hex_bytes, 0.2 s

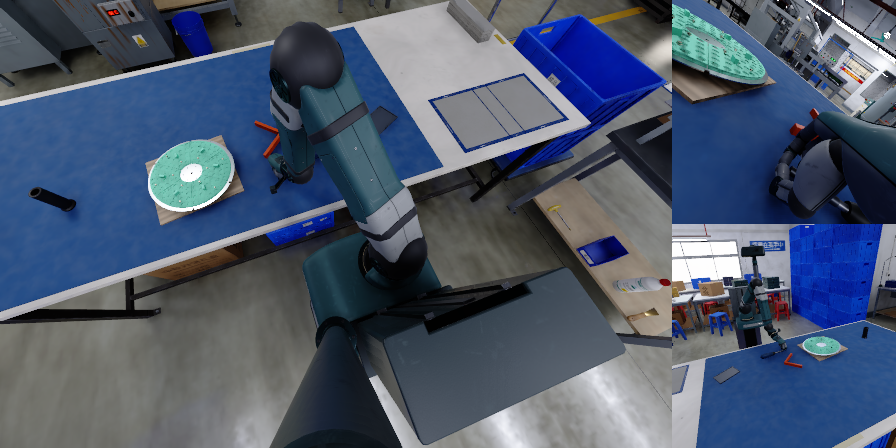R -222 724 482, -23 97 9, -53 -20 83, 0, tips 18 40 106, 19 53 107, 7 45 63. Base. Camera 725, 0 93 36, 100 0 0

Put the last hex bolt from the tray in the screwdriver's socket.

82882680C800800800FE8800800800800800800800800800800800800
